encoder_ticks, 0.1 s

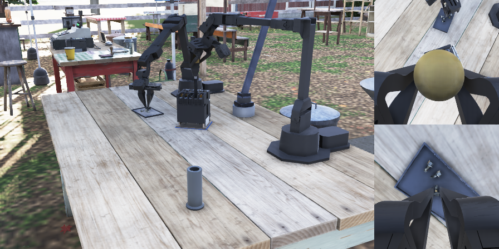R joints 35 17 104 -1 60 162, 385 -242 35, -1 -3 -100, -81 59 -1, 10. L joints 62 -1 89 0 62 0, 272 68 264, 23 -44 -87, -88 -47 0, 35. Camera 897 1484 525, -36 -88 -31, -92 39 -2
2451,2247,3235,2037,2727,3889,10,2755,2033,3061,2049,2758,2049,35

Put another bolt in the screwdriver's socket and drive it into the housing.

2451,2247,3235,2037,2727,3889,10,2754,2035,3054,2051,2765,2048,25
